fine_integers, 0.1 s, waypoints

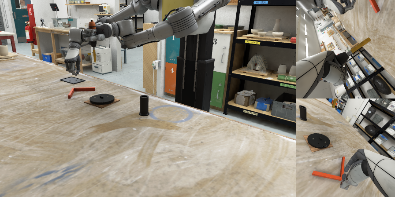R 588 -352 99, -8 2 -100, 85 52 -6, 0, tips 18 39 122, 19 63 124, 7 47 80, -11 43 71. L 684 -84 328, 92 38 -9, -37 93 5, 0, tips 22 -64 115, 22 -41 73, 6 -40 72, -10 -37 66. Base. Camera 1307 857 457, -69 -63 -35, -67 74 1
58838,-35203,9922,-14958,-26772,330,20,1770,3853,12203,1875,6285,12385,699,4701,7997,-1104,4316,7087,68390,-8446,32791,-2822,16452,3295,0,2249,-6396,11520,2162,-4074,7280,601,-4007,7241,-1018,-3684,6609,0,0,0

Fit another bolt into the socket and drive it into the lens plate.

59045,-38398,11422,-10804,-28246,391,0,1792,3967,12235,1859,6286,12379,689,4699,7983,-1108,4340,7003,68255,-8298,34791,-2797,16338,3316,0,2447,-7106,11051,2165,-4868,6075,524,-4910,6345,-1119,-4556,5902,-39,-87,0
